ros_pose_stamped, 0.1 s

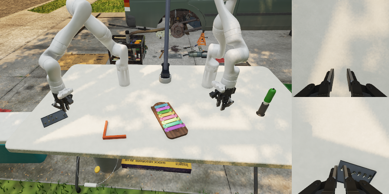R 468 -615 92, -5 -9 -100, 88 -48 0, 13. L 420 320 111, 0 0 -100, -91 -41 0, 30. Camera 1208 -29 790, -78 -9 -62, -9 100 -3
right_pose: {position: {x: 0.4681, y: -0.6146, z: 0.0925}, orientation: {x: 0.860, y: 0.508, z: -0.043, w: 0.025}}
right_gripper: {position: 0.0129}
left_pose: {position: {x: 0.4202, y: 0.3195, z: 0.1106}, orientation: {x: 0.838, y: -0.545, z: 0.002, w: 0.002}}
left_gripper: {position: 0.0299}

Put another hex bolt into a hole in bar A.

right_pose: {position: {x: 0.4715, y: -0.6648, z: 0.0783}, orientation: {x: 0.891, y: 0.451, z: -0.051, w: 0.027}}
